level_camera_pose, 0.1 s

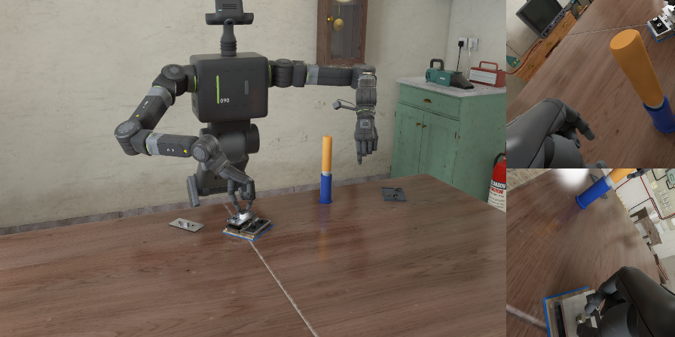R -42 611 1385, 7 95 -29, 99 -2 17, 6, tips 15 32 124, 15 62 126, 6 44 74, -10 40 66, -22 39 59. L 360 519 1569, 0 100 0, 18 0 98, 18, tips 15 -24 125, 15 -69 125, 7 -44 75, -10 -40 66, -21 -40 59. Base. Camera 671, -1 33 94, 100 2 0
R489653596507595471599498517006t500500500i500500500m500500500r500500500l500500500 L590630642500600500518500598018t500500500i500500500m500500500r500500500l500500500 B500500500

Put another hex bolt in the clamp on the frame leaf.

R489651596507595471599498517006l500500499 L590630642500600500518500598017i501500500m500500499
